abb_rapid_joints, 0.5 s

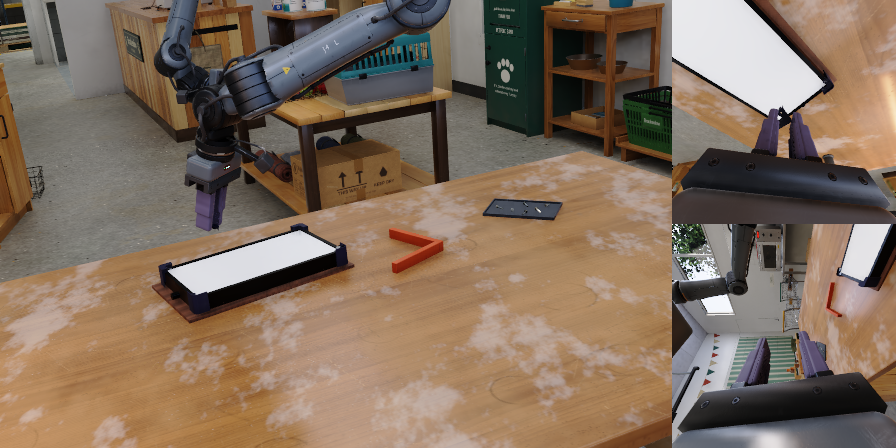R joints 15 54 -77 77 -54 61 -124, 144 -202 273, -27 96 -7, 20 -2 -98, 42. L joints -2 17 -25 83 -36 -53 6, 375 129 144, 16 -22 -96, 82 57 1, 19. Torso joints 726. Base. Camera 741 1370 583, -41 -84 -35, -88 47 -10
T_ROB_R: MoveAbsJ [15.2,54.3,-76.8,77.1,-53.8,60.6,-124.2], vmax, fine, tool0;
T_ROB_R: g_MoveTo 41.8;
T_ROB_L: MoveAbsJ [-2.1,16.6,-24.9,82.8,-35.8,-52.7,5.7], vmax, fine, tool0;
T_ROB_L: g_MoveTo 18.9;
Set_torso [726.2];
Set_base [0.0,0.0,0.0];

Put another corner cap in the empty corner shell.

T_ROB_R: MoveAbsJ [15.1,54.4,-76.8,77.2,-53.7,60.6,-124.1], vmax, fine, tool0;
T_ROB_L: MoveAbsJ [12.3,10.2,-23.8,58.5,-32.0,-60.7,7.8], vmax, fine, tool0;
T_ROB_L: g_MoveTo 16.1;
Set_base [0.1,-0.2,0.0];
